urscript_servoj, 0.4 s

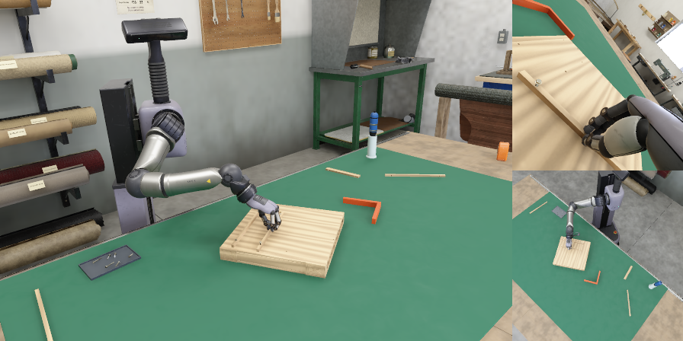R joints 133 121 58 101 -117 -58 18, 369 -552 53, 11 2 -99, 85 -52 9, 0, tips 12 33 105, 20 43 105, 6 45 105, -8 34 54. Torso joints 663. Base. Camera 187 -1597 654, 13 92 -37, 99 -15 -4
servoj([2.3211, 2.1182, 1.0075, 1.7624, -2.0504, -1.0178, 0.3223])
rq_move(255)
set_thumb([0.012, 0.033, 0.105])
set_index([0.020, 0.043, 0.105])
set_middle([0.006, 0.045, 0.105])
set_ring([-0.008, 0.034, 0.054])
set_torso([0.663])
set_base([0.000, 0.000, 0.0000])

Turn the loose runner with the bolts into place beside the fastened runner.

servoj([2.3212, 2.1204, 0.9981, 1.7553, -2.0422, -1.0073, 0.3081])
set_thumb([0.012, 0.034, 0.104])
set_index([0.019, 0.043, 0.104])
set_middle([0.005, 0.044, 0.104])
